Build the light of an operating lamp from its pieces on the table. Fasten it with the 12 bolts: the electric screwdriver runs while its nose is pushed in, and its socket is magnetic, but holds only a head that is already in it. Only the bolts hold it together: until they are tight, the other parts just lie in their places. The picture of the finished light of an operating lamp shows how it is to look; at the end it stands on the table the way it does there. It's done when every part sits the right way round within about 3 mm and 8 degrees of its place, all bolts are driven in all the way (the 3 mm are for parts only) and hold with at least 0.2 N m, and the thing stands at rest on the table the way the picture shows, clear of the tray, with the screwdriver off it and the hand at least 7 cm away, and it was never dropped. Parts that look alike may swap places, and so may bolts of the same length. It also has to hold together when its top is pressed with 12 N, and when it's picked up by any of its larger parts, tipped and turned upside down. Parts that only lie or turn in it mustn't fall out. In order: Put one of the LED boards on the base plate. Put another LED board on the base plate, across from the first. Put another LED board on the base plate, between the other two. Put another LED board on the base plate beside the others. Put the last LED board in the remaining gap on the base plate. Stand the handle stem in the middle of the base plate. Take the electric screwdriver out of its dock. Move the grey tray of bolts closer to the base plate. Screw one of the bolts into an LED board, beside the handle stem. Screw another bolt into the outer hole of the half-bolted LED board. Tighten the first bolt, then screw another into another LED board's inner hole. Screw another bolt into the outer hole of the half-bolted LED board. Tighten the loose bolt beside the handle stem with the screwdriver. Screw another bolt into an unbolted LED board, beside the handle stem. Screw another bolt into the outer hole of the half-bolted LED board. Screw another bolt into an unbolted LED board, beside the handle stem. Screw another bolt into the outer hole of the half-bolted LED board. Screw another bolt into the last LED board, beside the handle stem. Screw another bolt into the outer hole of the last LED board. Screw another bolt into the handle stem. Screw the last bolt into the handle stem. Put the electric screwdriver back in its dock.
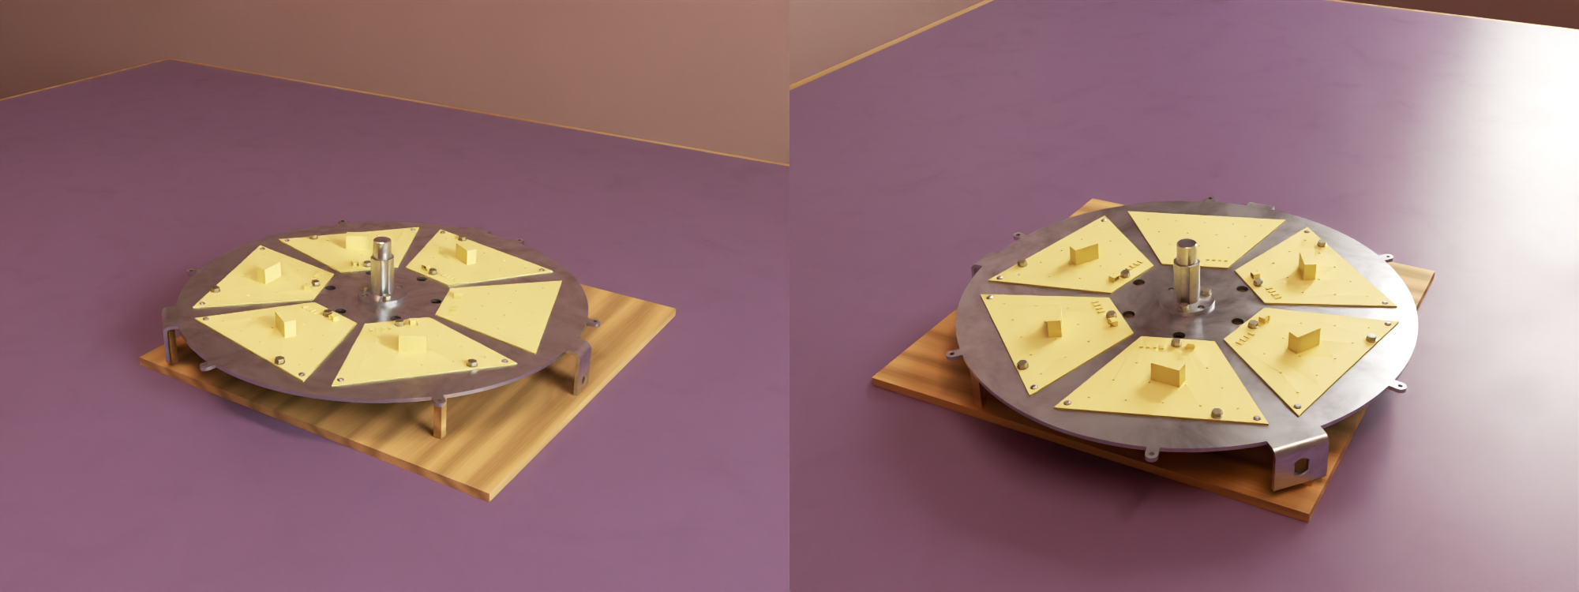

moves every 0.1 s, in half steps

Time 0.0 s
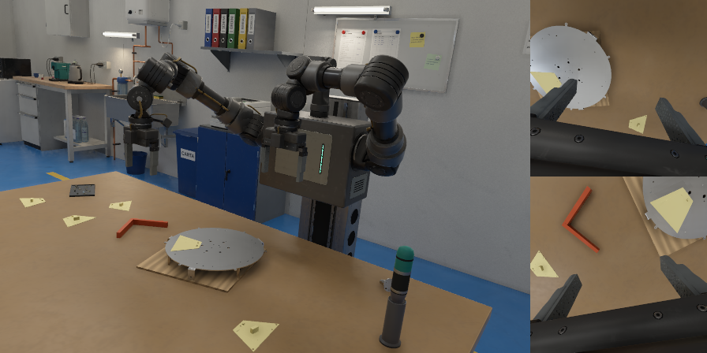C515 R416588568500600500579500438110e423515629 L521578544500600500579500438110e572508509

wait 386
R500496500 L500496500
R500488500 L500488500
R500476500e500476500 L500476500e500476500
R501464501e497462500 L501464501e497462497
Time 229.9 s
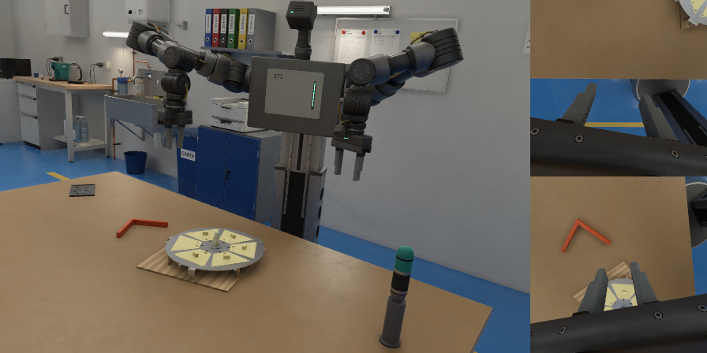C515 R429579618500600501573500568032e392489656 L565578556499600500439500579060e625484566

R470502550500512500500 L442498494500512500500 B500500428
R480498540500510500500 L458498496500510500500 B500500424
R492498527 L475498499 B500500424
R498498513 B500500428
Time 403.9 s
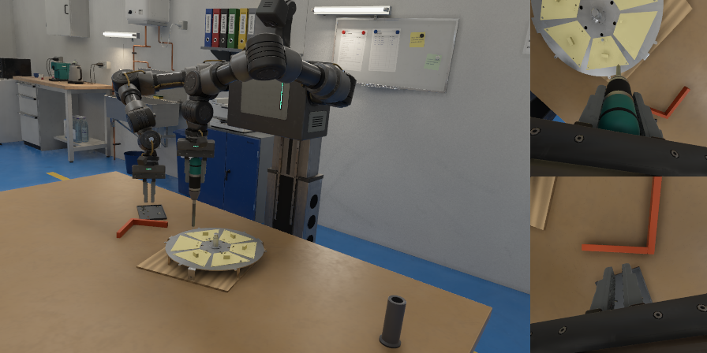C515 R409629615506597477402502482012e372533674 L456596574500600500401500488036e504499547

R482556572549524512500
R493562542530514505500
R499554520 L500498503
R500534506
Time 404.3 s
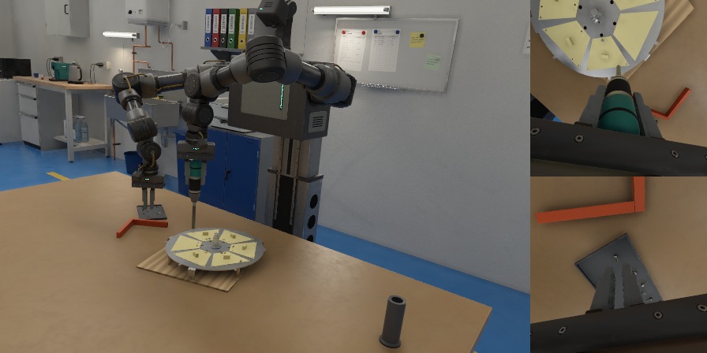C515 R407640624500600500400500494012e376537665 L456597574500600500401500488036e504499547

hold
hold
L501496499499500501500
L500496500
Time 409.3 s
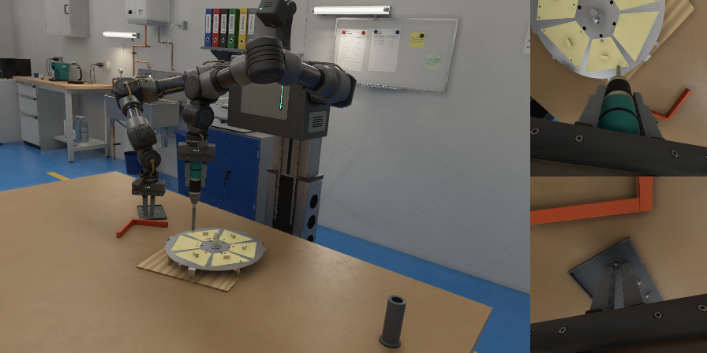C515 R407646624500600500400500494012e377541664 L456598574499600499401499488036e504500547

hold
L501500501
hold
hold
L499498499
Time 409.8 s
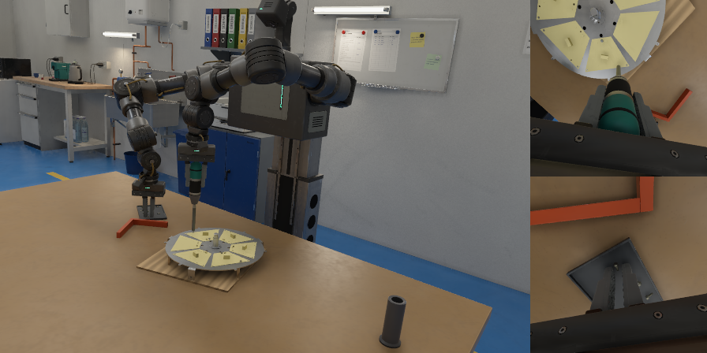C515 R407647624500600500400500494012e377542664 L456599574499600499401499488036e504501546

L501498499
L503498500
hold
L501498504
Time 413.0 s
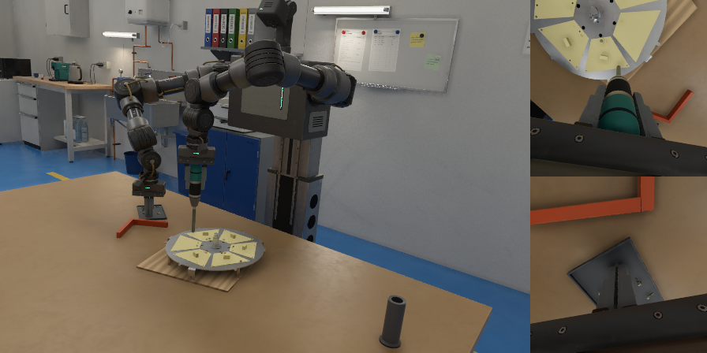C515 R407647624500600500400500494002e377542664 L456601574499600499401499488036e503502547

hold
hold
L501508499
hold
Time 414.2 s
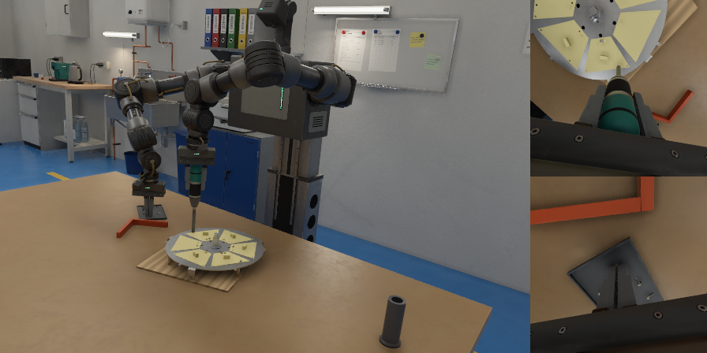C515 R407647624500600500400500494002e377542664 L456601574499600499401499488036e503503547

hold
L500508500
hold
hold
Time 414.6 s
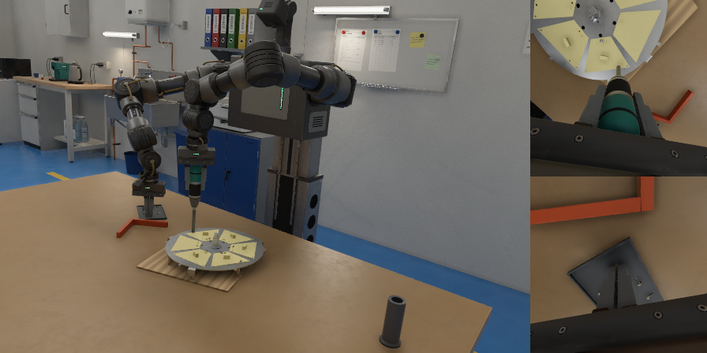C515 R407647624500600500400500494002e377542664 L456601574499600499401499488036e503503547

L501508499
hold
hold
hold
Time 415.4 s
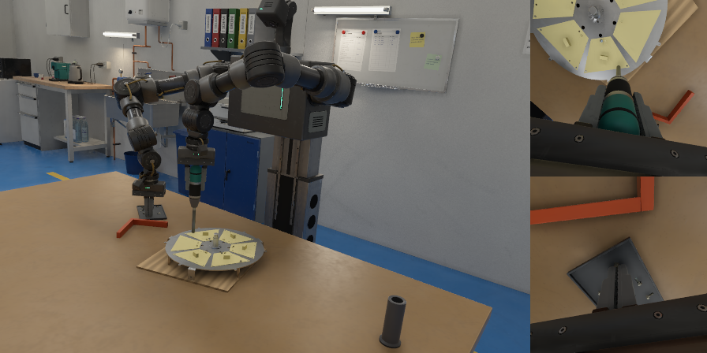C515 R407647624500600500400500494002e377542664 L456601574499600499401499488036e503503547

hold
hold
hold
hold
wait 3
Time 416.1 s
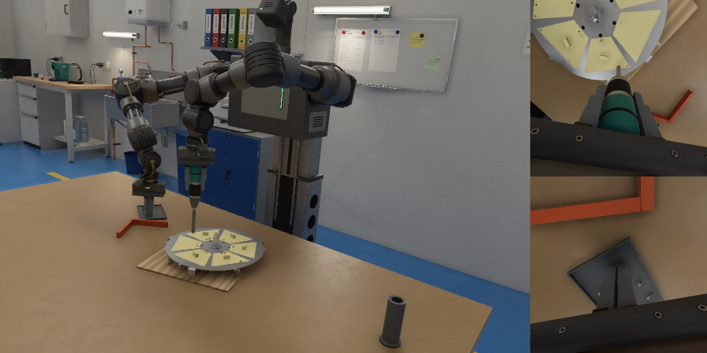C515 R407647624500600500400500494002e377542664 L456601574499600499401499488036e503503547

L501498499
L501484499e501482501
L504462496
L510440490
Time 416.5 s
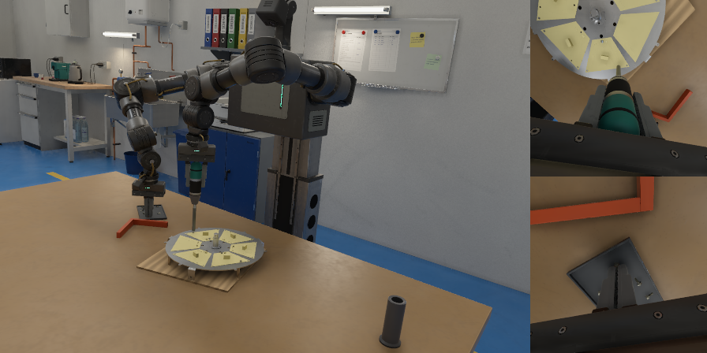C515 R407647624500600500400500494002e377541664 L456599574499600499401499488036e504500547

L529430478
L549434462
L564476451
L562522450e557508458
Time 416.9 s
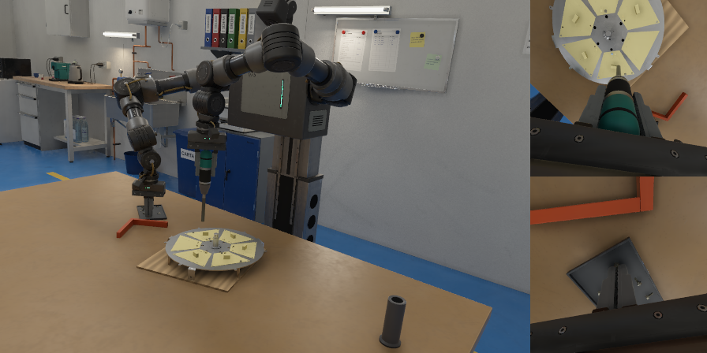C515 R407647624500600500400500494002e377541664 L466589566499600499401499488036e514492541

L546552465501500499500
L522548482
L506530497
hold
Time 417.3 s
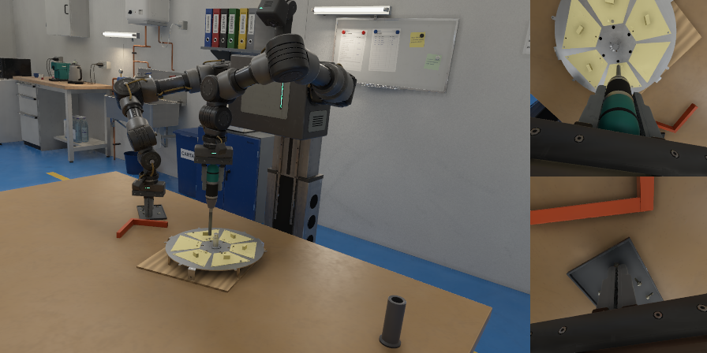C515 R407647624500600500400500494002e377541664 L471597563500600499401500488036e518498537

hold
L500498500
hold
hold
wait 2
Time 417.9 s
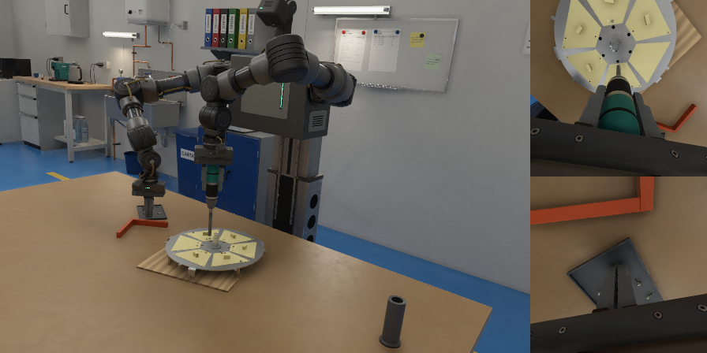C515 R407647624500600500400500494002e377541664 L471597563500600499401500488036e518498537

hold
hold
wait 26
L500504503
L500510503
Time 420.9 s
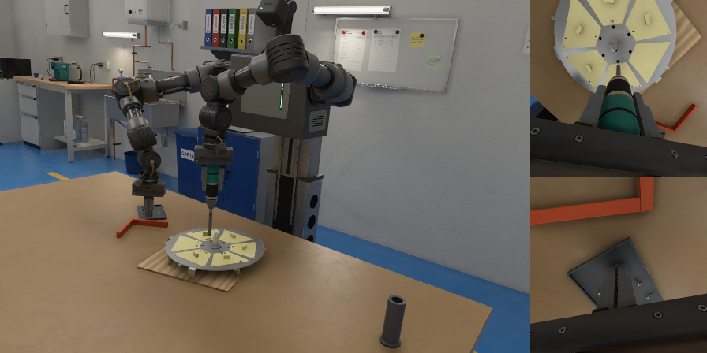C515 R407647624500600500400500494002e377541664 L471597563500600499401500488036e518498537

L501510501
L500504500
L500500500
L500500500
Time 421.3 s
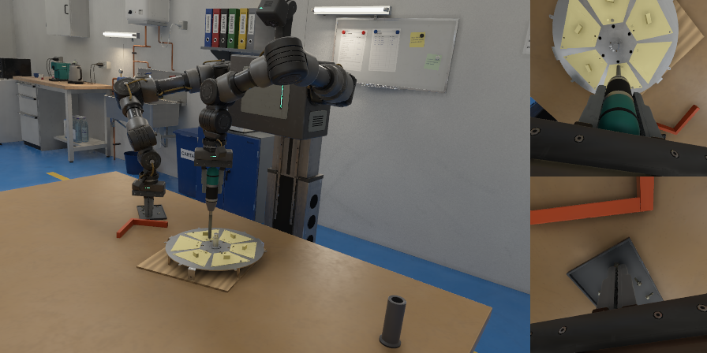C515 R407647624500600500400500494002e377541664 L471599563500600499401500488036e517500537

L500500500
hold
L499498499
L500500497
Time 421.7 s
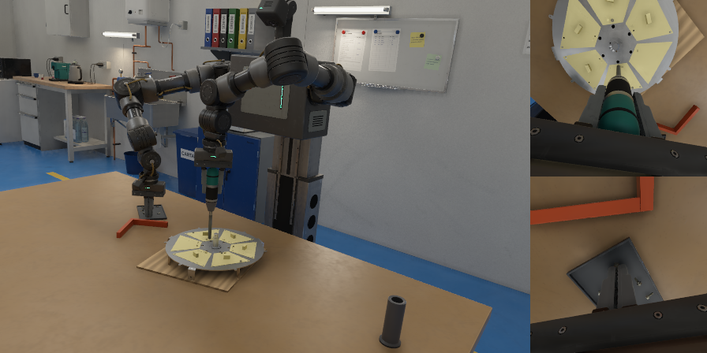C515 R407647624500600500400500494002e377541664 L471599563500600499401500488036e517500537

L501500499
L504500502
L503500503
L500500503
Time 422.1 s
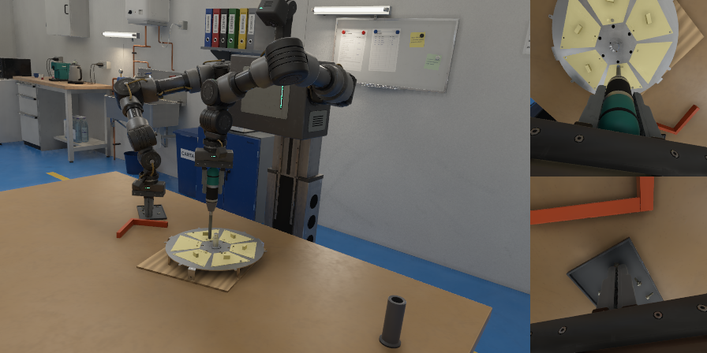C515 R407647624500600500400500494002e377541664 L471599563499600499401499488036e518500536

L497500500
L497502500
hold
hold
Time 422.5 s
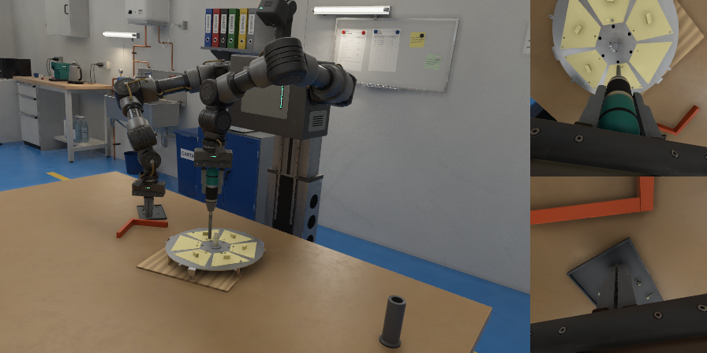C515 R407647624500600500400500494002e377541664 L470599563500600499401500488036e517500537

L501506499
L501508499
L500510500
L500510500
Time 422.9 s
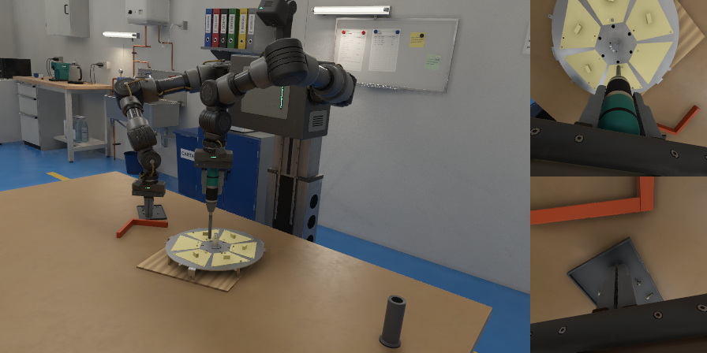C515 R407647624500600500400500494002e377541664 L471600563500600499401499488036e517501536

L500510500
L500508500
hold
L500508500
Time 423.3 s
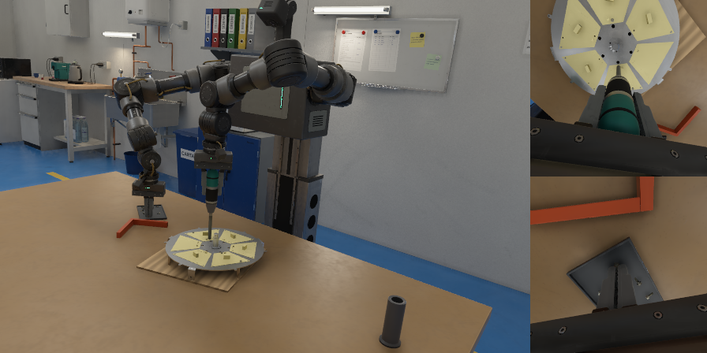C515 R407647624500600500400500494002e377541664 L471601563500600499401500488036e517501537

hold
hold
hold
hold
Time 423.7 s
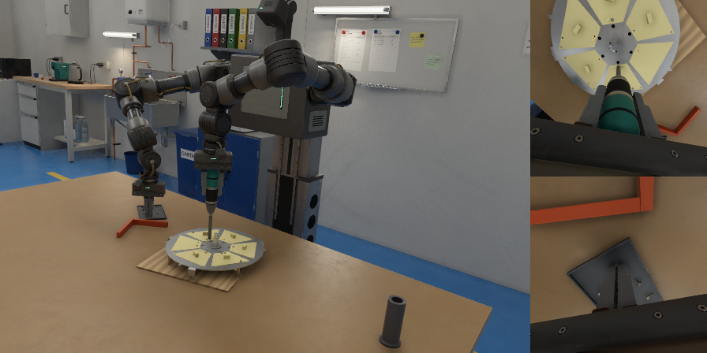C515 R407647624500600500400500494002e377541664 L471601563500600499401500488036e517501537

hold
L501508499
hold
hold
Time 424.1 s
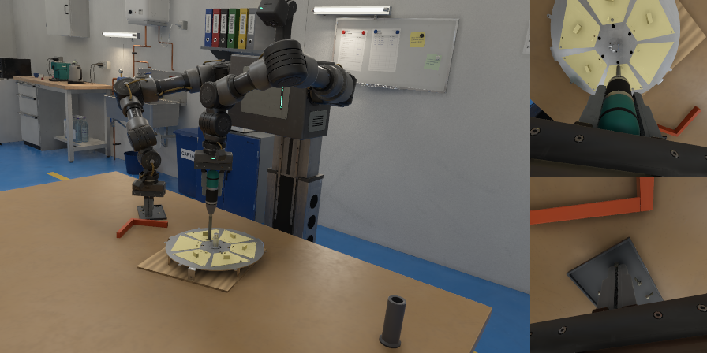C515 R407647624500600500400500494002e377541664 L471601563500600499401499488036e517502536

L500506500
hold
L500508500
hold
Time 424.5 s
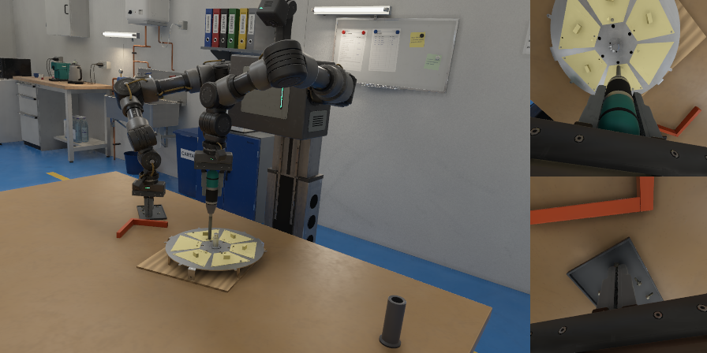C515 R407647624500600500400500494002e377541664 L471601563500600499401500488036e517502536

hold
hold
hold
hold
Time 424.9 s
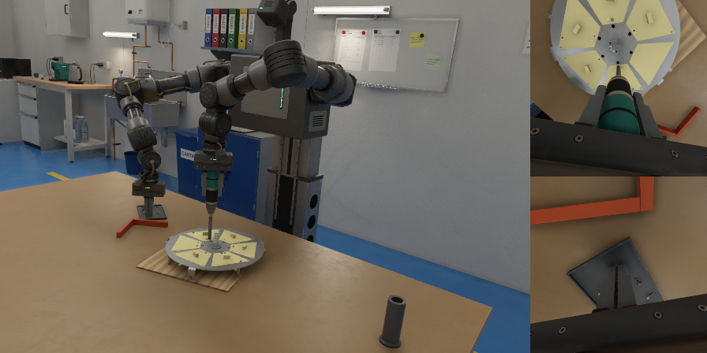C515 R407647624500600500400500494002e377541664 L471601563500600499401500488036e517502536

hold
hold
hold
hold
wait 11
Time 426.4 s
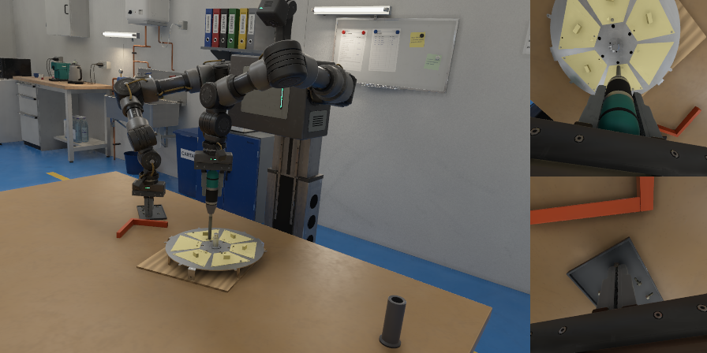C515 R407647624500600500400500494002e377541664 L471601563500600499401500488036e517502536

hold
hold
hold
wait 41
R500490500 L500500500
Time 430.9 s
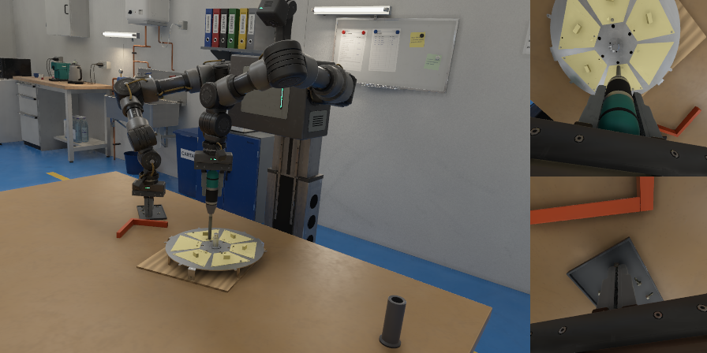C515 R407647624500600500400500494002e377541664 L471601563500600499401500488036e517502536

R500470500 L500492500
R503448486493496498500 L500480500
R507432466480490497500 L500468500
R518438437462480495500 L499446501e508458506
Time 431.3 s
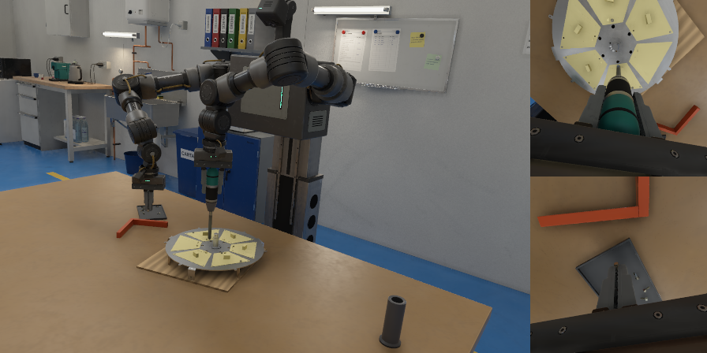C515 R408638622501600495400500491002e375536666 L470599563500600499401500488036e517499536

R528456410444472490500 L494432505
R540472397431470485500e488530575 L475432515500512500500
R547474393424472481500 L450444525500532500500
R554472400423474476500 L430458533500546500500
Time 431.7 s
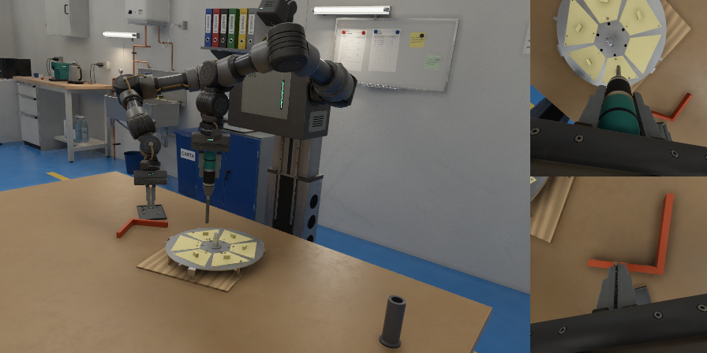C515 R415631603514589457404501472002e373540678 L466586565500600499400500497036e516491540

R560472409423474473500 L422468540500550500500e440474556
R562470426422476469500 L422472543500548500500
R564466443425478466500 L425474540499548501500
R564470454430480467500 L428474537500546503500
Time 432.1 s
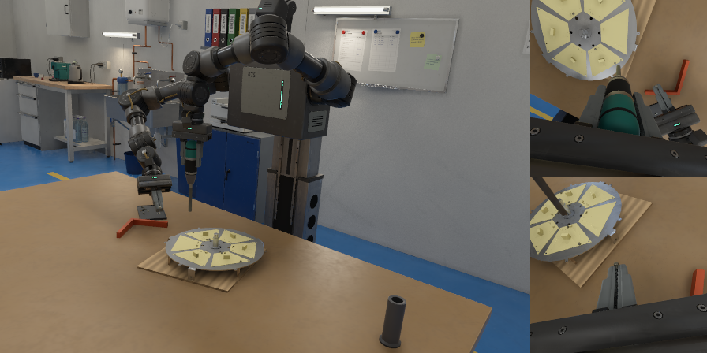C515 R425626589535560428410502457002e376555688 L453582572500600500403500526036e504486552

R562478455439482470500 L432476536501544501500
R554492458458488479500 L445482529500536500500
R538502462479494489500e529542464 L458486520500526500500
R522506474 L477492511499514501500
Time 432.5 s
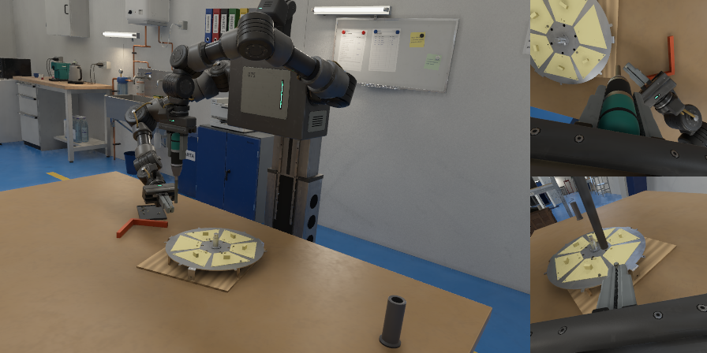C515 R437623579551524418415501447002e383568685 L440578579500600500415500553036e496485562

R510504488 L491494505
hold
hold
hold
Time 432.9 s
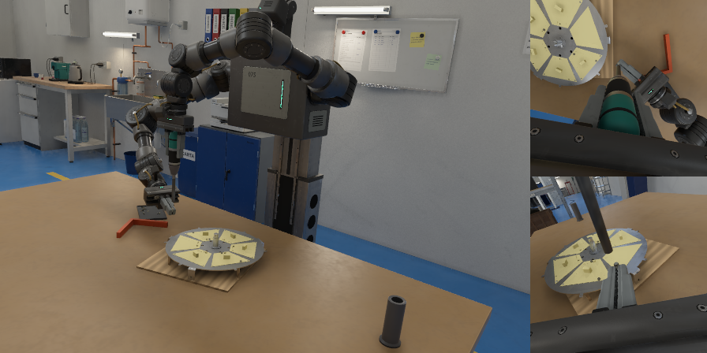C515 R438623578551524418415501447002e384568683 L439577579499600499416500555036e495484563

hold
hold
hold
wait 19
R501496501 L500498500500496500500
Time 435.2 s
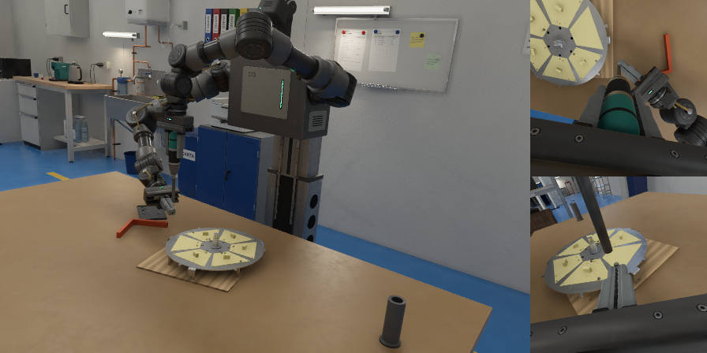C515 R438624578551524418415501447002e384568683 L439577579499600499416500554036e495484563

R503488503 L500498500500486500500
R501480504 L500498500500472500500
R501476504 L500498500500460500500
R501478501 L500498500500454500500
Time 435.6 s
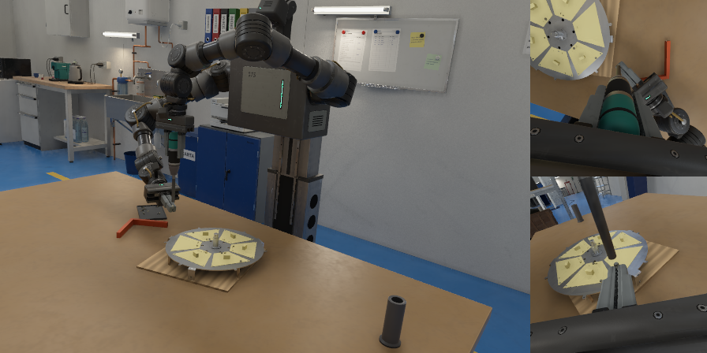C515 R438621579551524418415501447002e383567684 L438577579499600499408500540036e495486562

R500484500 L501496499500456500500e502506496
R500490500 L501496499500470500500
R501494501 L503498500500504500500
L501498501500536500500
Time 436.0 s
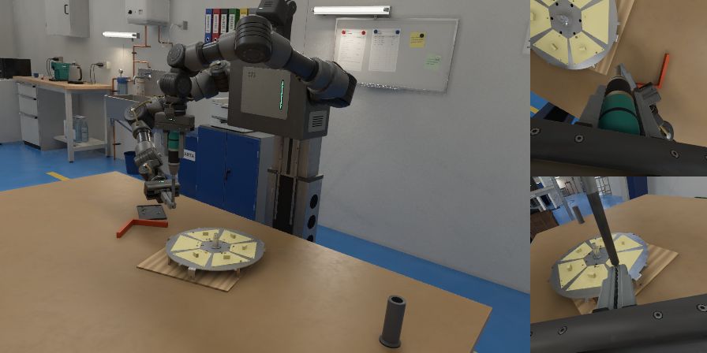C515 R438618579551524418415501447002e382566685 L438577579500600499402500520036e495487562

R500496500 L501498501500556500500
L501496501500564500500
R501496499 L501498501500568500500e502480511
L501498501501566499500
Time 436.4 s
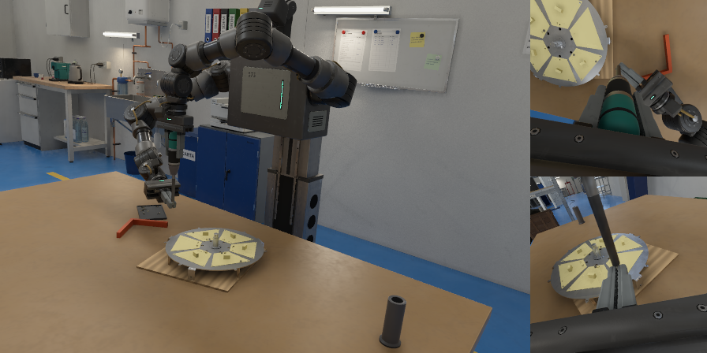C515 R438618579551524418415501447002e382566685 L439577579499600499420500560036e495484563

R501498501 L501498501501564499500
L501496501500562500500
L501498501500560500500
R500498500 L503498500500542500500
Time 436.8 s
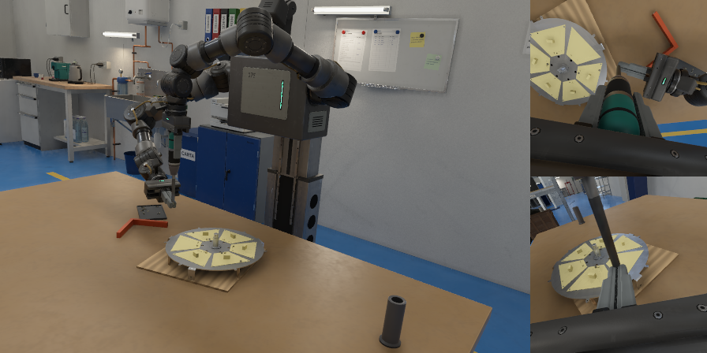C515 R438618579551524418415501447001e382566685 L439577579499600499452500588036e495481565

L503496500501500499500
L501496499501462499500
R500498500 L500498500501438499500
L501498501501430499500e497512494
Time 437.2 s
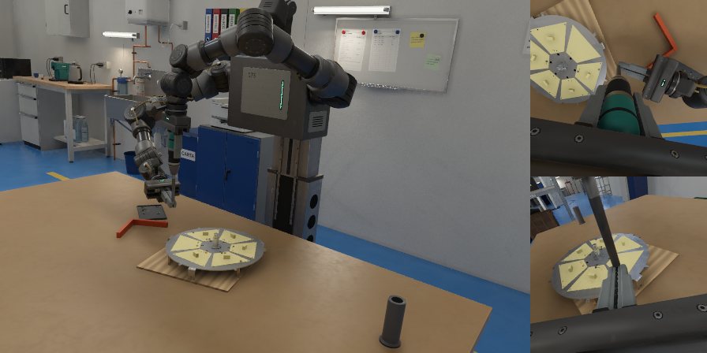C515 R438618579551524418415501447002e382565685 L439577579499600500439499579036e496482564

L501498501500428500500
L501498501500428500500
L501498501501428499500
L500498500501428499500
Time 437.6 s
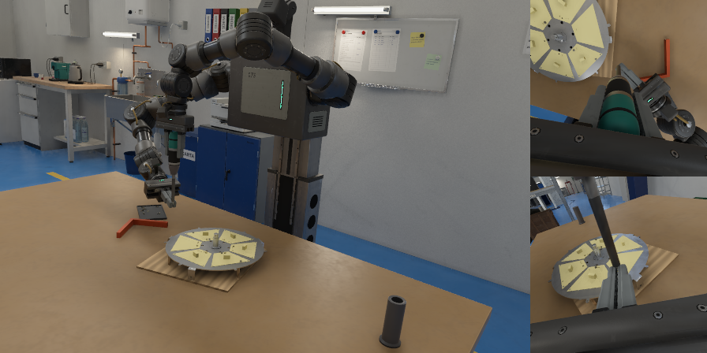C515 R438617579551524418415501447001e382565685 L438577579499600499409500541036e495485562

L500500500500428500500
L501498501500428500500
L501498501500428500500
L501498501500428500500e500510494
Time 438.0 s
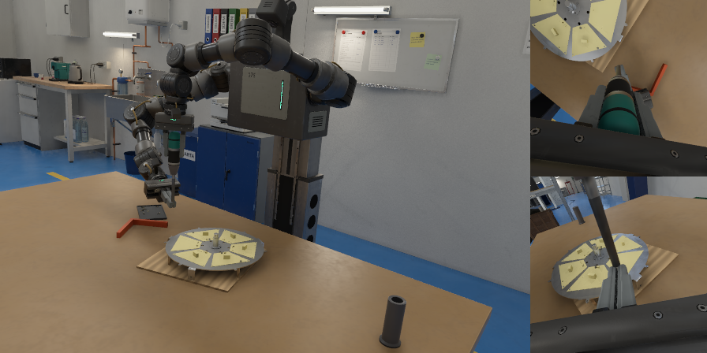C515 R438618579551524418415501447001e382565685 L438577579500600499400500493036e495489561

L500498500501428499500e500498500
L500498500500438500500e501492501
L501498501500464500500
L501498501
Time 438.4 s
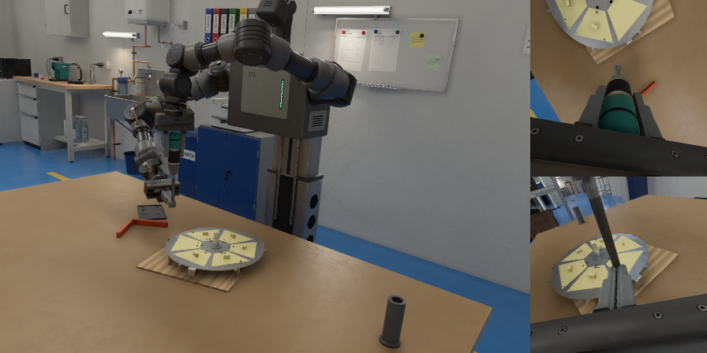C515 R438618579551524418415501447001e382565685 L438577579500600499411500455036e495489561

hold
hold
hold
hold
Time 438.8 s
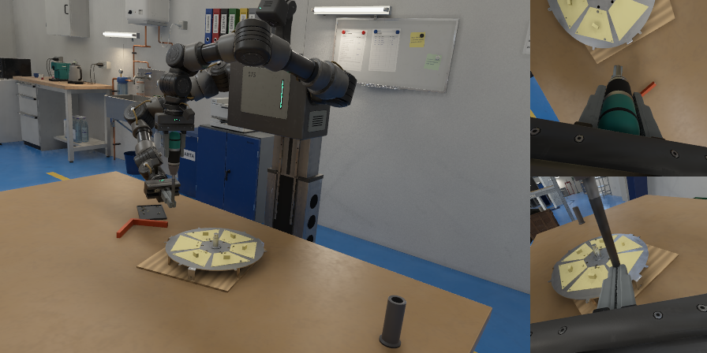C515 R438618579551524418415501447000e382565685 L438577579500600499411500455036e495489561

hold
hold
hold
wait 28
R500498500499500499514
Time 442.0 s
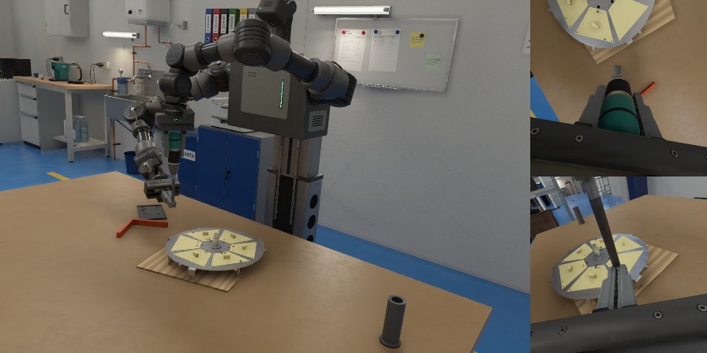C515 R438617579551524418415501447002e382565685 L438577579500600499411500455036e495489561

R500500500499500499507
hold
hold
hold
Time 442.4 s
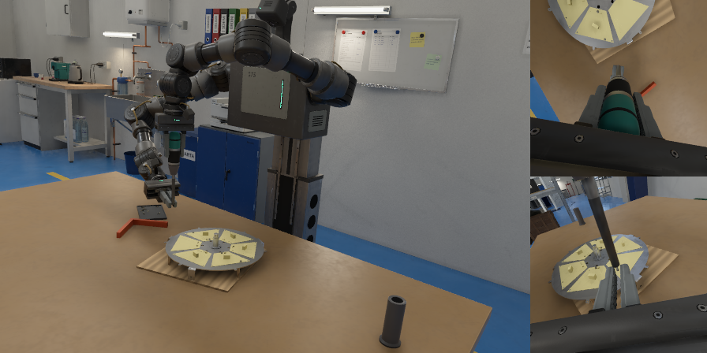C515 R438618579552523417415501447007e382566685 L438577579500600499411500455036e495489561

R494496511 L504494496
R483492529501500501503 L510490488
R480496555512494510500 L524494472500506500500
R488506577530484524500 L538502456500514500500
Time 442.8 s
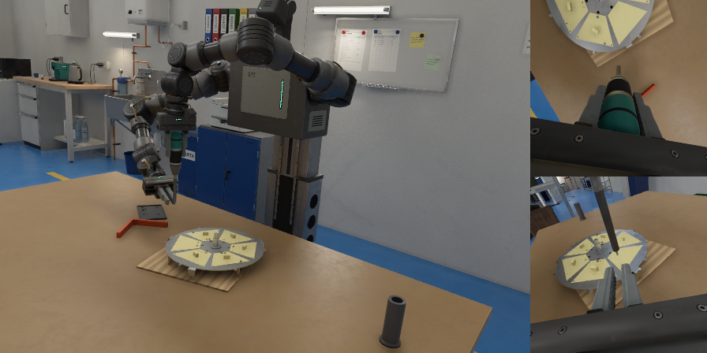C515 R435617586552529420416500445010e380562689 L441577576500600499410500457036e497488559

R497518590545472537500 L552510438500518500500
R503526596555466547500e460392480 L559514426501520501500e557496444
R497532602559462554500 L563516421501520501500
R478534608559460560505 L565514423500520500500
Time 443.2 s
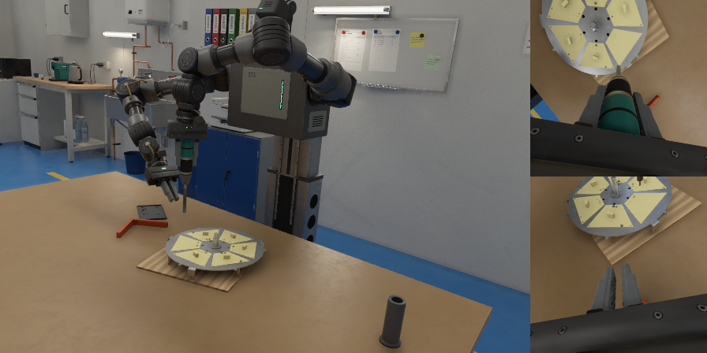C515 R435622604551569449430498428010e372544688 L452580561499600500405499470036e507488548

R458534610555458561500 L563512427500518500500
R440532606549454564500 L560512427500518500500
R426530597542450565500e507432417 L558516427500520500500
R419528584533446565497 L559522428499520499500
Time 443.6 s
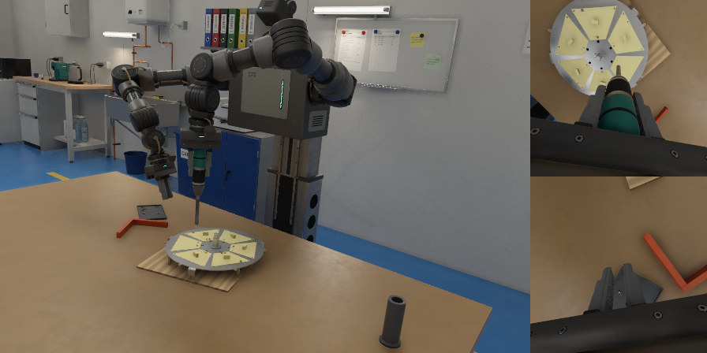C515 R425627622530594482452498412015e372529676 L462583549499600500402499481036e519489539

R423538564526446557500 L550536442499516499500
R438556545517450544500e519526447 L532556464
R460564524510466529500 L513560485500504500500e502536490
R483558514505482514500 L502550496
